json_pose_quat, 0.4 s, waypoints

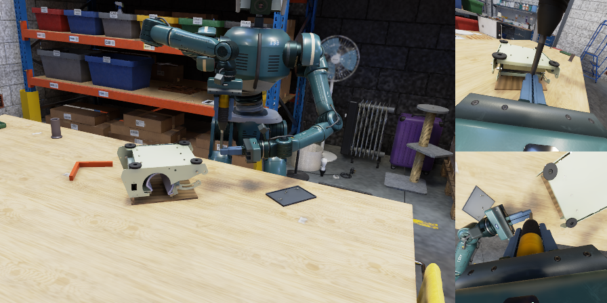R 464 -128 257, 0 -1 -100, -1 -100 1, 35. L 464 -119 130, 8 -99 -9, -100 -8 1, 1. Base. Camera 1680 -133 579, -94 2 -35, 0 100 6
{"right": {"position": [0.464, -0.128, 0.257], "rotation": [0.003, 1.000, -0.003, 0.001], "gripper": 0.035}, "left": {"position": [0.464, -0.119, 0.130], "rotation": [0.461, 0.543, -0.499, 0.494], "gripper": 0.001}, "base": [0.000, 0.000, 0.000]}

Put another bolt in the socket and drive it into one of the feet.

{"right": {"position": [0.463, -0.129, 0.258], "rotation": [0.000, 1.000, -0.002, -0.001], "gripper": 0.000}, "left": {"position": [0.464, -0.120, 0.133], "rotation": [0.478, 0.523, -0.482, 0.515], "gripper": 0.000}}
